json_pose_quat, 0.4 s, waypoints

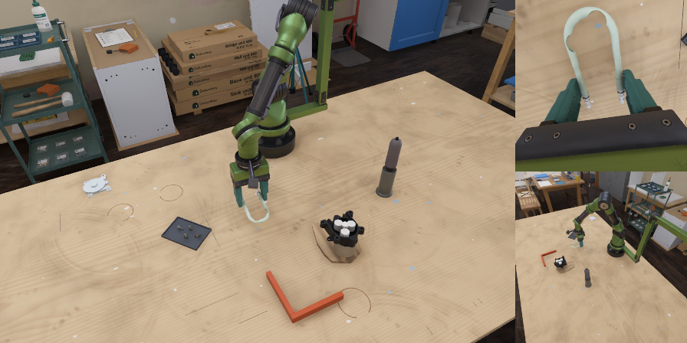R 267 -194 55, 0 0 -100, -11 -99 0, 61. Camera 960 -464 783, -70 30 -65, 42 90 -4
{"arm": {"position": [0.267, -0.194, 0.055], "rotation": [0.001, 0.998, -0.057, 0.000], "gripper": 0.061}}

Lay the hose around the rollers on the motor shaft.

{"arm": {"position": [0.322, -0.145, 0.125], "rotation": [0.001, 0.999, -0.045, -0.024], "gripper": 0.052}}
